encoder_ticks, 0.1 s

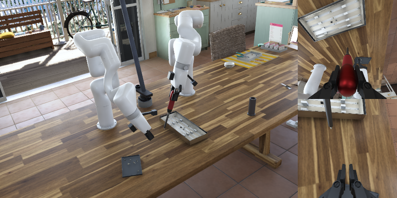R joints -4 -5 7 149 49 33 -123, 457 -263 102, 18 40 -90, 98 -12 15, 8. L joints 34 10 7 101 18 61 102, 448 -82 271, -8 -32 -94, 93 -36 5, 35. Camera 1476 -857 920, -76 46 -46, 55 83 -8
1997,1996,2127,3741,2601,2419,647,8,2433,2165,2133,3195,2251,2742,3209,35

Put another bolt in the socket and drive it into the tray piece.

1972,2015,2140,3717,2340,2356,779,9,2429,2134,2144,3222,2235,2748,3086,0
